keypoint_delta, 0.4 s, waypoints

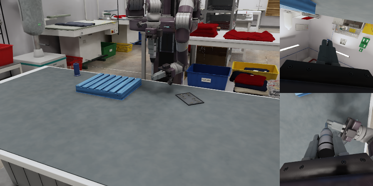R 68 271 1239, -1 100 0, 45 0 89, 33. L 77 420 1245, -79 14 -59, 60 1 -80, 2. Base. Camera 532, 0 38 92, 100 0 0

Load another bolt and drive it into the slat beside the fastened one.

R501501500509500534490499466 L500500501497500502503500495 B500500500
